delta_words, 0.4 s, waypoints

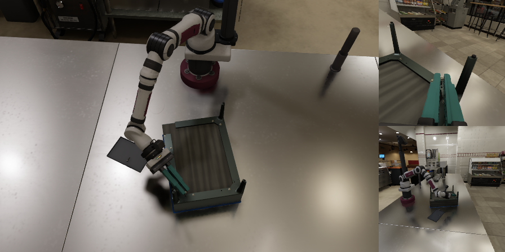R -21 992 398, 65 33 -69, -72 -4 -69, 6. Camera 1108, 0 84 54, 100 0 0

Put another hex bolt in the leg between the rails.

R down 3 tipaway 0 close 6
